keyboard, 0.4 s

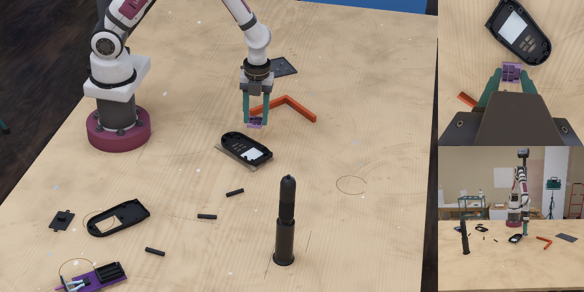R 85 1093 1558, 0 100 1, -98 0 20, 37. Camera 1160, -1 60 80, 100 1 0

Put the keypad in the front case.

> a33 f6 s33 e25 x10
